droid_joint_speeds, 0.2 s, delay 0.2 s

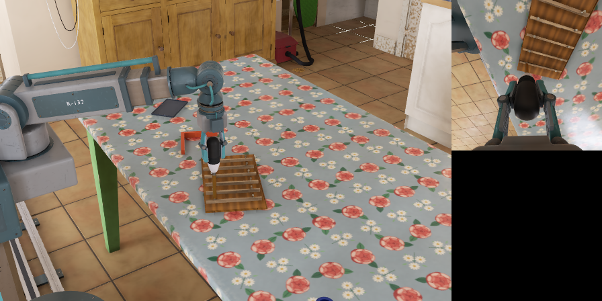R joints 32 97 33 33 0 -97 68, 495 -271 174, 1 0 -100, 99 -17 1, 36. Torso joints 605. Base. Camera -124 -1386 914, 44 75 -50, 86 -52 -2

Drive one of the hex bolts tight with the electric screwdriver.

[-0.01, 0.00, 0.001, 0.001, -0.01, -0.01, 0.72, 0.79, 0.000, 0.000, 0.000, 0.00]
